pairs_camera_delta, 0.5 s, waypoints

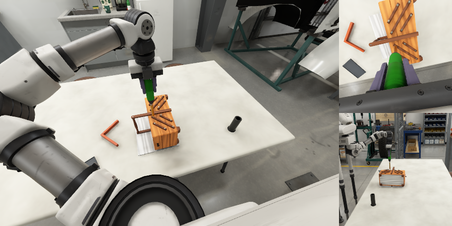R -82 -95 522, 0 66 75, 97 -19 17, 33. Base. Head -16 49. Camera 668, 0 -65 -76

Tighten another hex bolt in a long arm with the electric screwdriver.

position x=-1 y=+3 z=+4 rotation rx=+0.1 ry=+0.0 rz=+0.0 grip=-10 | base forward=+0 left=+0 turn_left=+0.0 | head pan=+0.1 tilt=+0.0
